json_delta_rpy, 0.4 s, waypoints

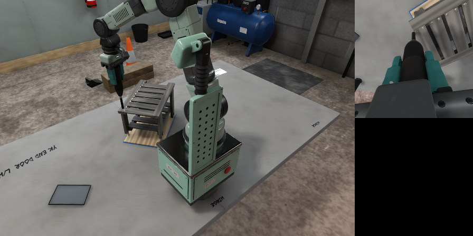R 399 109 1139, 0 0 -100, 34 -94 0, 37. Camera -491 473 1644, 63 -48 -61, -62 -79 -2

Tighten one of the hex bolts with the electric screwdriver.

{"arm": {"position": {"x": 2.3, "y": -8.5, "z": -5.4}, "grip": 0.29}}
